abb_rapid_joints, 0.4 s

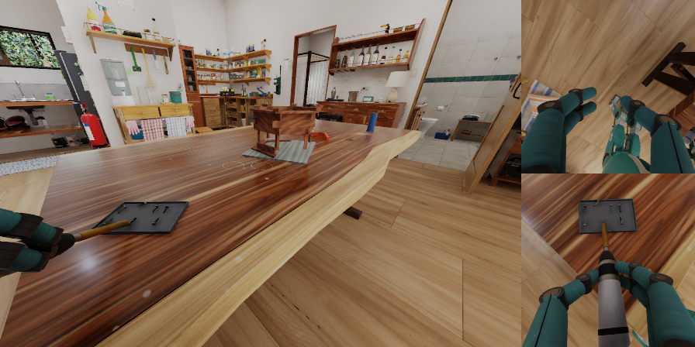R joints 120 16 -98 96 -99 94 59, 431 25 87, 34 -39 -86, -70 -71 5, 20, tips 0 -20 145, 12 17 146, -12 18 146. L joints 56 105 -20 89 105 -104 133, 419 524 291, 0 0 -100, 55 -83 0, 33, tips 0 26 146, 12 -24 147, -12 -24 146. Torso joints 426. Base. Head -44 25. Camera 168 -64 232, 65 -63 -42, -70 -72 0
T_ROB_R: MoveAbsJ [119.6,16.2,-97.6,95.9,-98.5,93.8,59.0], vmax, fine, tool0;
T_ROB_R: g_MoveTo 20.2;
T_ROB_R: Set_thumb [0.0,-19.5,144.6];
T_ROB_R: Set_index [11.5,17.1,146.1];
T_ROB_R: Set_middle [-11.5,18.5,146.0];
T_ROB_L: MoveAbsJ [55.9,105.2,-20.0,88.5,104.7,-104.1,133.3], vmax, fine, tool0;
T_ROB_L: g_MoveTo 33.1;
T_ROB_L: Set_thumb [0.0,26.0,145.8];
T_ROB_L: Set_index [11.5,-24.4,147.1];
T_ROB_L: Set_middle [-11.5,-24.1,146.3];
Set_torso [425.9];
Set_base [0.0,0.0,0.0];
Set_head [-44.1,24.9];

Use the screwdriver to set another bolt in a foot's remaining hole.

T_ROB_R: MoveAbsJ [119.1,16.6,-98.1,95.6,-99.2,93.2,58.3], vmax, fine, tool0;
T_ROB_R: g_MoveTo 5.5;
T_ROB_R: Set_thumb [0.0,5.2,132.8];
T_ROB_R: Set_index [11.5,-1.8,138.0];
T_ROB_R: Set_middle [-11.5,-3.2,137.0];
T_ROB_L: MoveAbsJ [55.9,105.3,-20.0,88.5,104.8,-104.1,133.3], vmax, fine, tool0;
T_ROB_L: Set_thumb [0.0,25.9,145.9];
T_ROB_L: Set_index [11.5,-24.5,147.0];
T_ROB_L: Set_middle [-11.5,-24.0,146.3];
